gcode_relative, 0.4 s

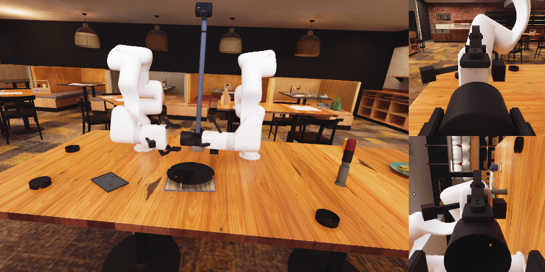R 439 -36 216, 0 100 0, 0 0 -100, 89. L 438 17 215, 0 -100 0, -100 0 0, 61. Camera 1243 126 488, -95 -6 -30, -8 100 4

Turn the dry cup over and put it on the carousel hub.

T1 G91 G1 X-2.6 Y16.1 Z-0.8 A0.0 B0.0 C0.2 S49.0
T2 G91 G1 X0.0 Y0.0 Z0.0 A0.0 B0.0 C0.0 S51.4
